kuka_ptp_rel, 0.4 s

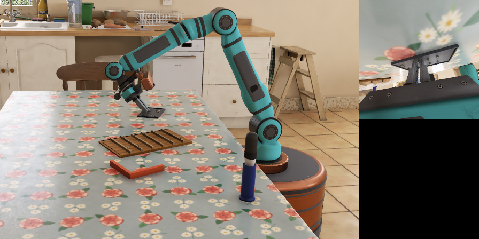R joints 29 22 98 20 98 -153, 648 -244 779, -35 59 -73, -87 -50 1, 6. Base. Camera 1953 1412 1395, -65 -70 -30, -74 67 3

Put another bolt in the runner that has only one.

PTP_REL {A1 -5.16, A2 -4.75, A3 0.64, A4 -1.84, A5 -9.43, A6 8.86}
GRIP(7.0)
